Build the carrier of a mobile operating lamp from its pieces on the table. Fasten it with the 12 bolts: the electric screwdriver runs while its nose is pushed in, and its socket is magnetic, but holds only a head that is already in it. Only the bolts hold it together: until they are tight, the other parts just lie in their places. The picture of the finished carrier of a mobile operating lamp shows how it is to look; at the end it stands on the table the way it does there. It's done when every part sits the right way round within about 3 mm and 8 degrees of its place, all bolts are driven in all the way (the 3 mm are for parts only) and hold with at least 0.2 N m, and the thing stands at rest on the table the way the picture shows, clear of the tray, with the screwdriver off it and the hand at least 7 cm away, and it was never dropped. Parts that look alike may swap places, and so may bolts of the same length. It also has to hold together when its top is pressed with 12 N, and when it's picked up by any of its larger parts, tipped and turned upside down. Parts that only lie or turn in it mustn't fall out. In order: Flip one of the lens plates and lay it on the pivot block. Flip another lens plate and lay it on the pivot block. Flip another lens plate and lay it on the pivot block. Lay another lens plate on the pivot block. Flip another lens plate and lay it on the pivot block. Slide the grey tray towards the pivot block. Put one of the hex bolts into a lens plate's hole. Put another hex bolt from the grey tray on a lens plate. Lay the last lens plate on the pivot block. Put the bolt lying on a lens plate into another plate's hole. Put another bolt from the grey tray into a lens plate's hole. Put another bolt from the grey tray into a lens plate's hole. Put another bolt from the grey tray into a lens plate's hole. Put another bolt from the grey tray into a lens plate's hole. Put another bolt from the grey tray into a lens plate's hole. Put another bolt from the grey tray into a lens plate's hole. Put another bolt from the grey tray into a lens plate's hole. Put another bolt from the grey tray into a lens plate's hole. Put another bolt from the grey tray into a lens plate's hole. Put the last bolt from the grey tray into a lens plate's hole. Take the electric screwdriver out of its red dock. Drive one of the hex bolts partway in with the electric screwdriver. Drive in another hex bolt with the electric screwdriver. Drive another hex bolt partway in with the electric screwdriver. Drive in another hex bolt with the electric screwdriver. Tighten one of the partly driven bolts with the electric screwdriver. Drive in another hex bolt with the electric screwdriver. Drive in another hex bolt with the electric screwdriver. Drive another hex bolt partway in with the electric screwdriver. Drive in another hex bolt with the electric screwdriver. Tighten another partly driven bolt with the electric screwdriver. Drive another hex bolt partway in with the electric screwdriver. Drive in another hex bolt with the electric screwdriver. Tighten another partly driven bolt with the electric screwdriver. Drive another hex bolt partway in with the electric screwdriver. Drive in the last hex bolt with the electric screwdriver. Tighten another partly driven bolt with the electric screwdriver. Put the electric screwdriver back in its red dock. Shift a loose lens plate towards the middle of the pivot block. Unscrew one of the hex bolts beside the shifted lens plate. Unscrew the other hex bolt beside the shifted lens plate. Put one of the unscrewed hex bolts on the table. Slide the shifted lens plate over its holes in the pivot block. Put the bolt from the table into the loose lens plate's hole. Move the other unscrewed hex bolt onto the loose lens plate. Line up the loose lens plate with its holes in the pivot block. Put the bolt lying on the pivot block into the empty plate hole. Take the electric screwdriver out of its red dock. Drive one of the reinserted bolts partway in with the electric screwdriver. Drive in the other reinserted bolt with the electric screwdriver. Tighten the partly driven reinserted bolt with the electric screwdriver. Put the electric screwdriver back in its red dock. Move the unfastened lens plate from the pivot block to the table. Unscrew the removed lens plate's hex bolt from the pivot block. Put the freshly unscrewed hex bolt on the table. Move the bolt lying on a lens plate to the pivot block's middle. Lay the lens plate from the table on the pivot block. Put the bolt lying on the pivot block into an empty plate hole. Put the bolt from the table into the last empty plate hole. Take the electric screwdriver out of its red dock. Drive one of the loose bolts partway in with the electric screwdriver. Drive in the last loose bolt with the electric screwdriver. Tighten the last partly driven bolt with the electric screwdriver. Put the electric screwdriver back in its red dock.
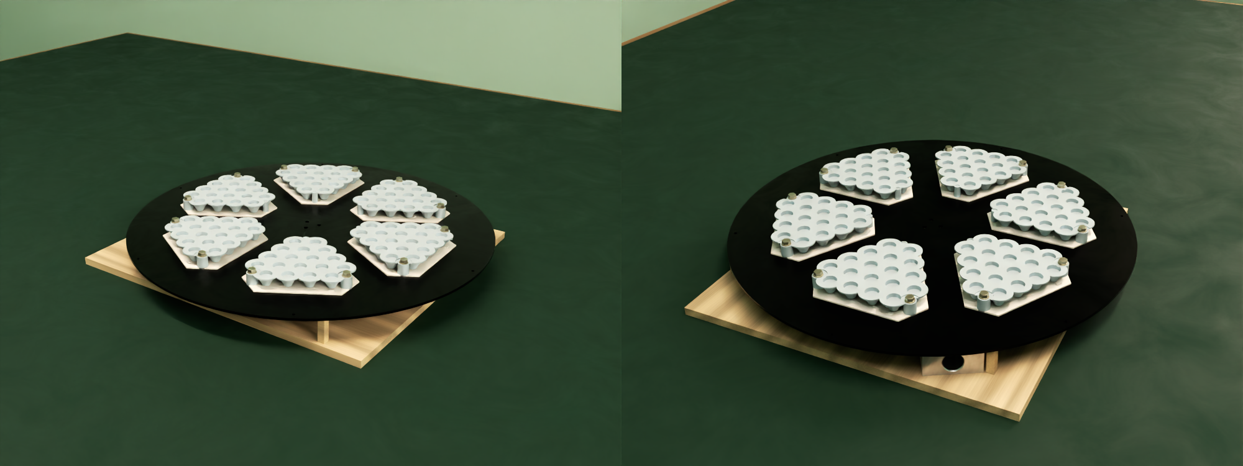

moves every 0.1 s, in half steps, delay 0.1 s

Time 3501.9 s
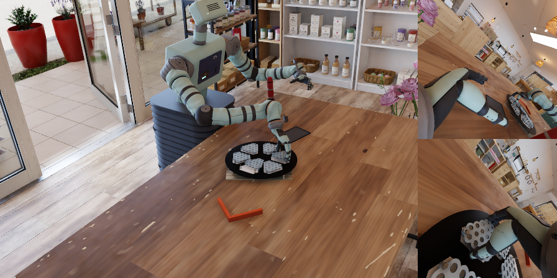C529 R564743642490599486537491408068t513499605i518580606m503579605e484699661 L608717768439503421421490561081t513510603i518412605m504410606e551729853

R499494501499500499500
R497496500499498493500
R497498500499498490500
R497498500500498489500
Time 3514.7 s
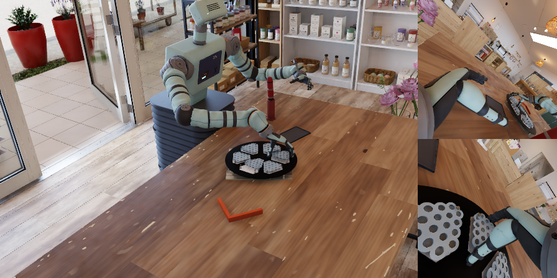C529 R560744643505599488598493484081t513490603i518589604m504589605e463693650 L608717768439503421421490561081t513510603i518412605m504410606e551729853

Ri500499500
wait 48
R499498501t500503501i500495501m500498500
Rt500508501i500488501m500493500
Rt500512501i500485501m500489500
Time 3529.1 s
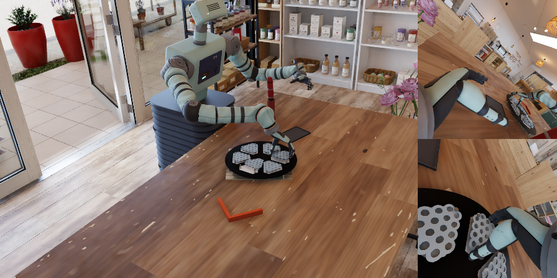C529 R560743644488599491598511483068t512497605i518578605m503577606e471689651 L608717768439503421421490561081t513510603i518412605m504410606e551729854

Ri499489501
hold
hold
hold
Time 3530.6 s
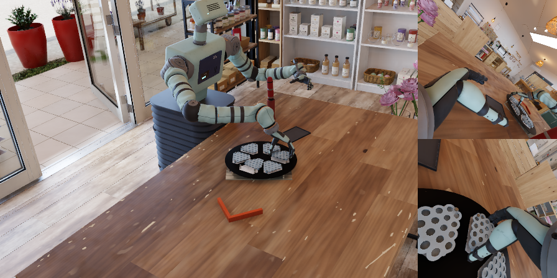C529 R560742644488599491598511483077t512494604i518584605m503583606e470689651 L608717768439503421421490561081t513510603i518412605m504410606e551729853

R499488501
R499484501i500501500
R499478501501502496500
R497474500506504492500
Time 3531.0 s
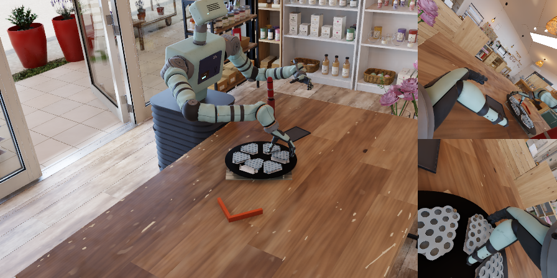C529 R560739644489599491598509482081t512491604i518589604m503589606e470688650 L608717768439503421421490561081t513510603i518412605m504410606e551729853

R494470500510504487500t500499500
R494468500510504485500
R496474499509504486500i500499500
R497482497506504489500
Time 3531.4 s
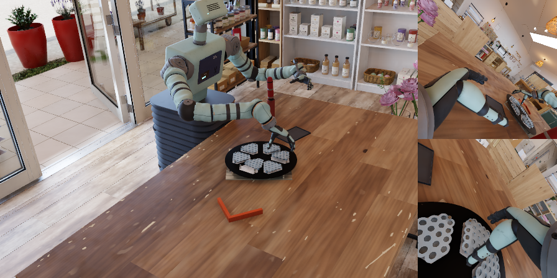C529 R560733643499600498598501479081t512490603i518588604m503589606e465687649 L608717768439503421421490561081t513510603i518412605m504410606e551729853

R500488500504502493500
hold
hold
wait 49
R496496499499498499500t500504501i500492501m500496500
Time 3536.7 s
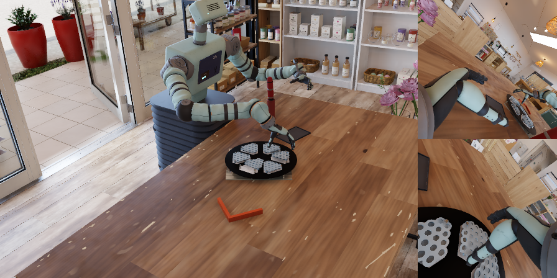C529 R560732643502600500598498479081t512490603i518588604m503589606e464687649 L608717768439503421421490561081t513510603i518412605m504410606e551729853

R494494497496494499500t500510501i500486501m500490500
R490492493490488496500t500514501i500486501m500489500
R486488486485482493500t500512500i500488500m500489500
R485486481482476490500t500510500i500490500m500489500
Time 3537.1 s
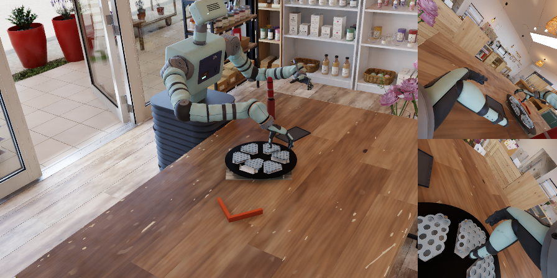C529 R559731641505600493599494488060t512503605i517573606m503578606e461687648 L608717768439503421421490561081t513510603i518412605m504410606e551729853

R485486479479472490500t500510500i500496500m500488500e476494496
R483488477479472490500t500505500i500496500m500495500
R483488477479474490500t500504500m500495500
R482488479479472490500t501500500m500499500
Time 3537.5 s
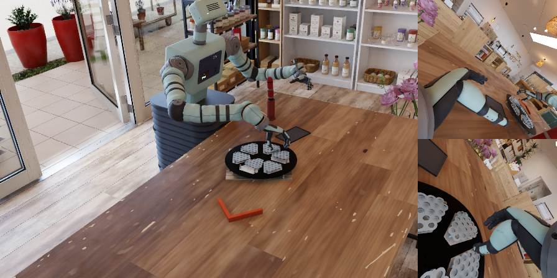C529 R556729635516596479598486510044t512511605i517566605m503568606e455686647 L608717768439503421421490561081t513510603i518412605m504410606e551729853

R483488480480472488500t501505499i500496499m500497499
R482486479480474488500t501511499i500492499m500495499
R480490477479472490500t501514498i500491499m500494499
R480492477479472490500t500509499
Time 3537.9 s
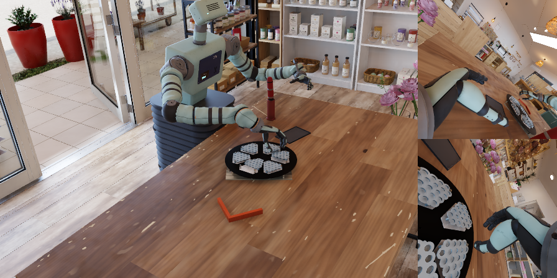C529 R552727630530590469592481534029t514520604i517559605m503563605e449686647 L608717768439503421421490561081t513510603i518412605m504410606e551729853

R479494479479472490500t500509498i500493499m500494499
R480498477479472490500t499495501i500503501m500499501
R482504476477472488500m500500501
R482508476477474488500
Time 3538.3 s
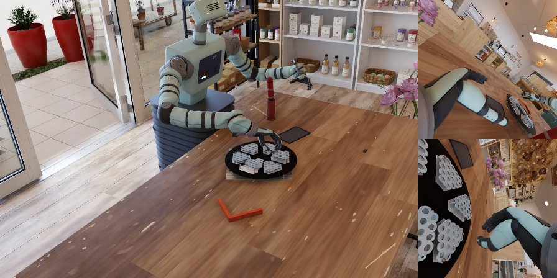C529 R548727624544582463581481556025t513522604i517558605m503560605e444690648 L608717768439503421421490561081t513510603i518412605m504410606e551729853

R482510476479474490500
R480510477477472491500
R482512479476472490500
R482512479477472488500
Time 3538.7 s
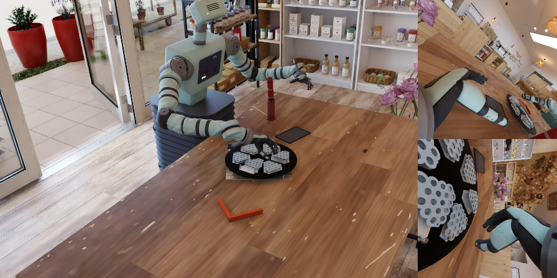C529 R545730618558571461566487574029t513518604i517560605m503560605e443697650 L607717768439503421421490561081t513510603i518412605m504410606e551729853

R482510476479472490500
R483510474479474490500
R483510477479474490500
R485508481482478493500
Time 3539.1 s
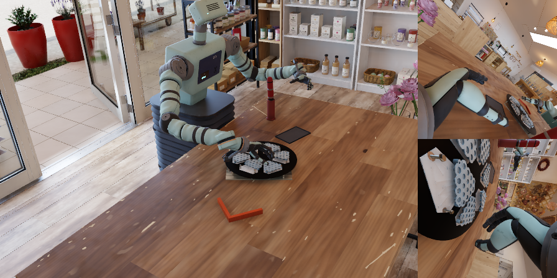C529 R542733612572560464548495588029t513518604i517560605m503560605e446702652 L608717768439503421421490561081t513510603i518412605m504410606e551729853

R490504487486486494500
R496500493492492497500
hold
hold
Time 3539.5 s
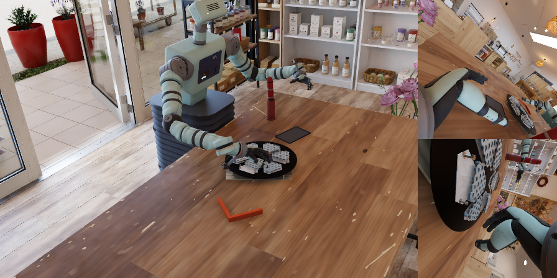C529 R541734610576556466541500591029t513518604i517560605m503560605e448703653 L608717768439503421421490561081t513510603i518412605m504410606e551729853

R497496503500500500500
hold
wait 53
Rt500497500i500503500m500502500
R501496504503504500500t500492500i500508500m500508500
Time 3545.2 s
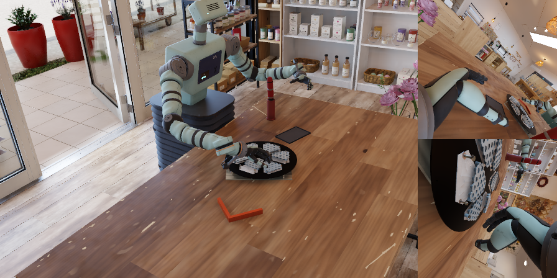C529 R541734610576556466541499591030t513518604i517561605m503561605e448703653 L607717768439503421421490561081t513510603i518412605m504410606e551729853

R504494510507510504500t500487500i500513500m500513500
R508488517513518507500t500483500i500517500m500517500
R512484524518524507500t500481500i500518500m500518500
R515484527521526510500t500483499i500516499m500517500
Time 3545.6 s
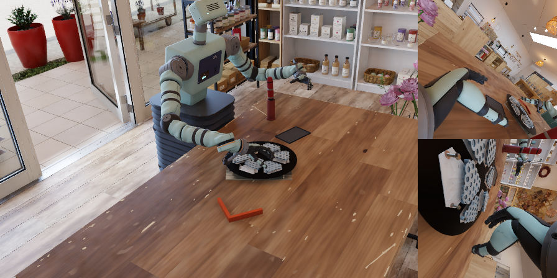C529 R543732613569562463553493585066t512501605i518579606m503578606e445702652 L607717768439503421421490561081t513510603i518412605m504410606e551729853

R515484527521528510500i500510498
R515482527521528510500e493468487
R515482530523528509500
R514484528523528509500
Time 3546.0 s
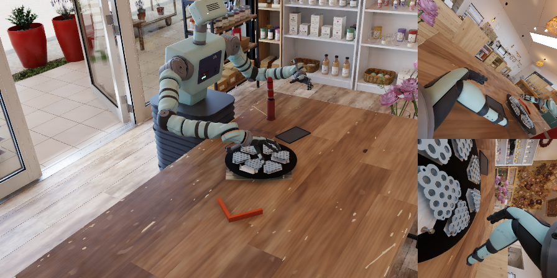C529 R546730619554574460571485569081t512490603i517586605m503589606e443695650 L608717768439503421421490561081t513510603i518412605m504410606e551729853

R517482528523528512500t500499500
R517482528523528512500
R517484528523528509500
R515490530523528509500
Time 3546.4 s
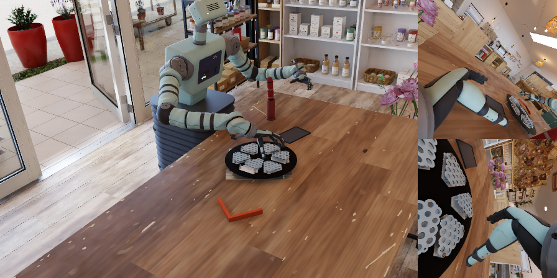C529 R550727626540584463585481549081t512489603i517586605m503589606e445687647 L608717768439503421421490561081t513510603i518412605m504410606e551729853

R514496531521528510500
R514502531521530510500
R514506531521530510500
R514508531520530509500
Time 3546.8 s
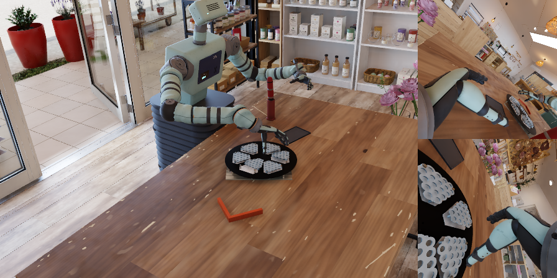C529 R553728633525592470595482526081t512489603i517586605m503589606e450684646 L608717768439503421421490561081t513510603i518412605m504410606e551729853

R514508531520530509500
R514508531520530509500
R517508531518530510500
R515510530518530510500
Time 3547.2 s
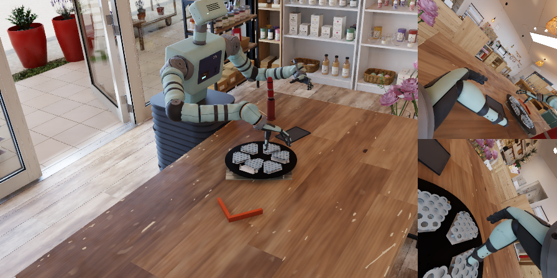C529 R556730640512597480599488501081t512489603i517586605m503589606e456685647 L608717768439503421421490561081t513510603i518412605m504410606e551729853

R512512527517528509500
R510516518514520506500
R507520510508512503500
R503524503
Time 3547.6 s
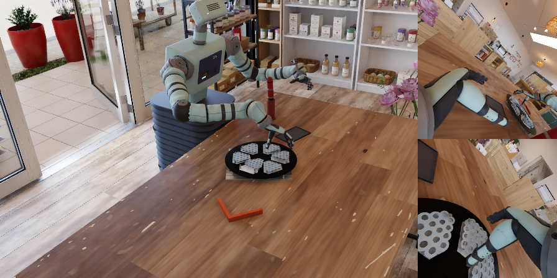C529 R559734645505599489598493484081t512489603i517586605m503589606e462688648 L608717768439503421421490561081t513510603i518412605m504410606e551729853

R499524499
R497518500
R497510500500500500500
hold
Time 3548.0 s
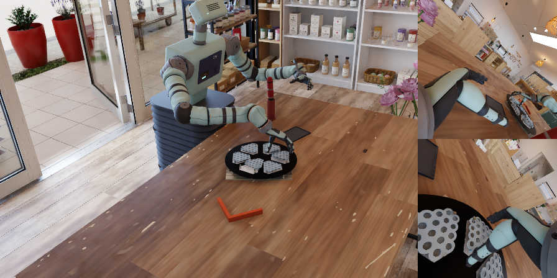C529 R559739644505599489598494484081t512489603i517586605m503589606e462690649 L608717768439503421421490561081t513510603i518412605m504410606e551729853

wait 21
Rt500501500i500502499m500499499
R499500499
R499502499
R499506501
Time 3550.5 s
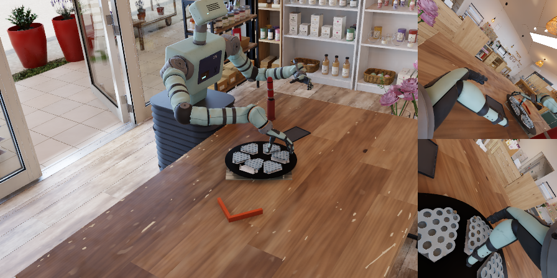C529 R559740644504599489598494484081t512490603i517585606m503588605e462690649 L608717768439503421421490561081t513510603i518412605m504410606e551729853

R499508501
R499506501
R499506501
R500506500
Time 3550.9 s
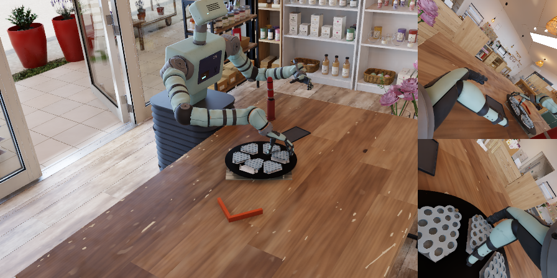C529 R559742644505599489598494484081t512490603i517584606m503588605e462692650 L608717768439503421421490561081t513510603i518412605m504410606e551729853

R499506499i501504499
R497504500i501505498
R497502500
Ri500502499
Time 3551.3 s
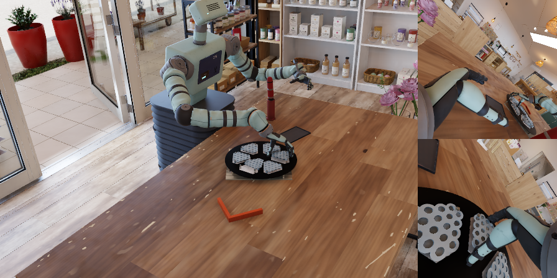C529 R560743644505599489598494484081t512490603i518587605m503588605e463692650 L608717768439503421421490561081t513510603i518412605m504410606e551729853

hold
hold
hold
Ri500503499
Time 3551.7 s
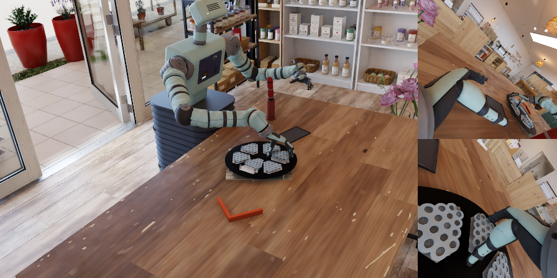C529 R560744644505599489598494484081t512490603i518586605m503588605e463692650 L608717768439503421421490561081t513510603i518412605m504410606e551729853

hold
Ri500504499
Ri500501499
hold
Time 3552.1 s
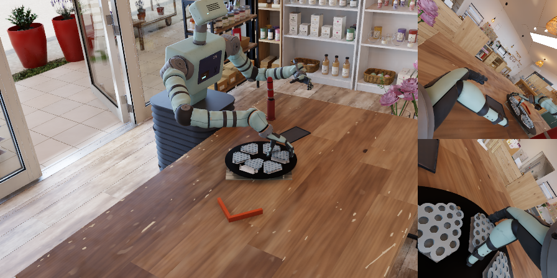C529 R560744644505599489598494484081t512490603i518589604m503588605e462692650 L608717768439503421421490561081t513510603i518412605m504410606e551729853

Ri500499500
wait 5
R499496501
R500496503t500505501i500492501m500495500
Rt500510501i500487501m500489500
R499496501t500512501i500485501m500487500
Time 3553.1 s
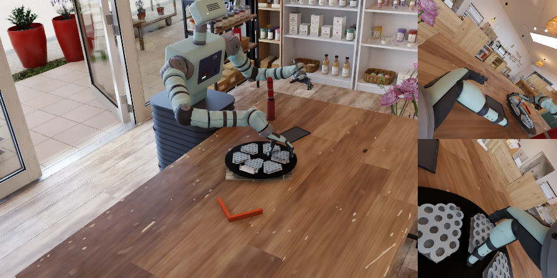C529 R560743644505599489598494484080t512492604i518584605m503586605e463692650 L608717768439503421421490561081t513510603i518412605m504410606e551729853

Rt500506501i500500501m500487500
Rt501504501i500494501m500498500
Rt500514502i499485501m500496500
Rt501526502i499476500m501492500
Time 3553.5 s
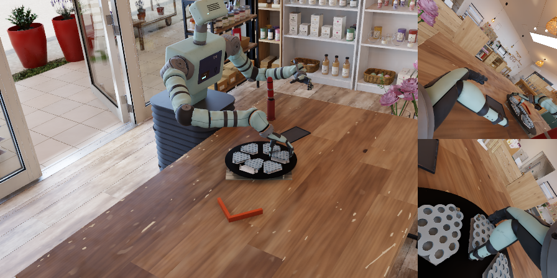C529 R560744644504599489598494484070t513498605i518581606m503579605e463692650 L608717768439503421421490561081t513510603i518412605m504410606e551729854

Rt500527501m501490500
Rt500529500i500476498m500489499
Rt500528500m500489499
Ri500475499
Ri499476499
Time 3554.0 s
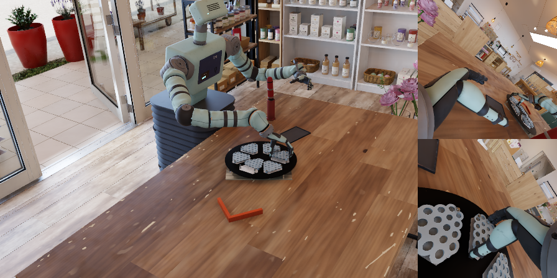C529 R560744644504599489598494483066t513500606i518579605m503577605e463692650 L608717768439503421421490561081t513510603i518412605m504410606e551729854

hold
hold
hold
Rt499527500
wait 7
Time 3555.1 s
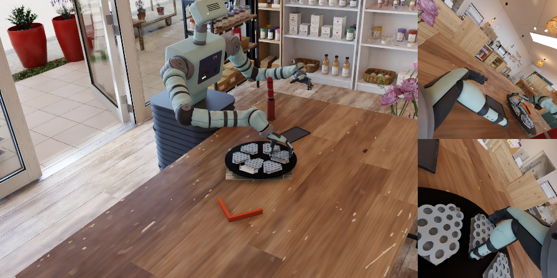C529 R560744644504599489598494483066t513500606i518579605m503577605e463692650 L608717768439503421421490561081t513510603i518412605m504410606e551729854

hold
Rm500491499
Rt499527500
Ri500475499
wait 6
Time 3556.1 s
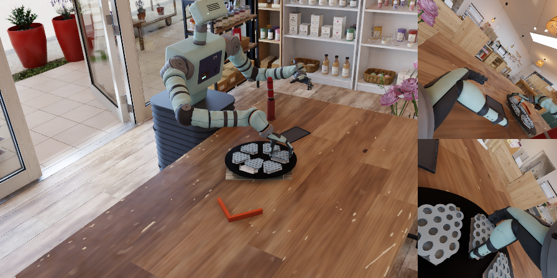C529 R560744644504599489598494483066t513500606i519579605m503577605e463692650 L608717768439503421421490561081t513510603i518412605m504410606e551729854

hold
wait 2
Rt499526500
hold
hold
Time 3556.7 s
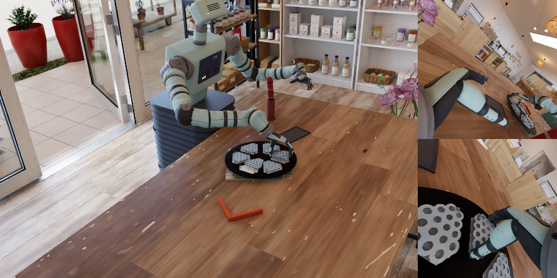C529 R560744644504599489598494483066t512499606i519579605m503577605e463692650 L608717768439503421421490561081t513510603i518412605m504410606e551729854

hold
hold
hold
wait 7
Rm500492500
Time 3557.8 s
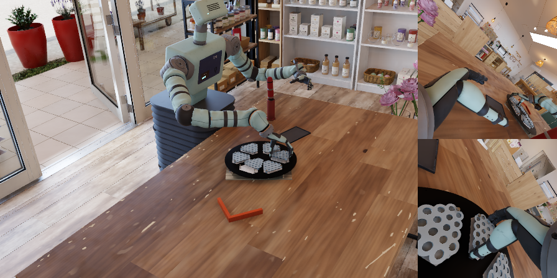C529 R560744644504599489598494483065t512499606i519578605m503576606e463692650 L608717768439503421421490561081t513510603i518412605m504410606e551729854

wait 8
Rt500526500
hold
hold
hold
hold
Ri498475499
hold
hold
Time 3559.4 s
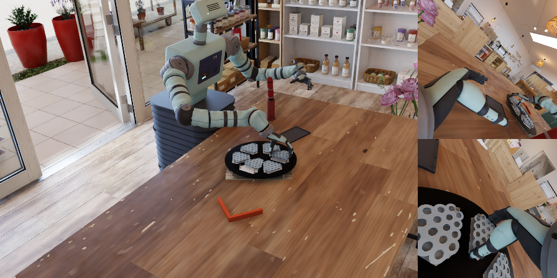C529 R560744644504599489598494483065t512499605i518578605m503576606e463692650 L608717768439503421421490561081t513510603i518412605m504410606e551729854

R497492500500498503500
R499492501500500506500i500476499
R500492503501500507500
R500492503501500507500
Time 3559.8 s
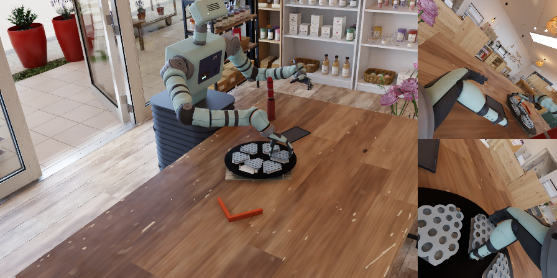C529 R560743644499599490599499483065t512499605i518577605m503575606e465691650 L608717768439503421421490561081t513510603i518412605m504410606e551729854

R500492503500500508500
R500494503500500508500m500495500
R500492500
R499492499i499478499
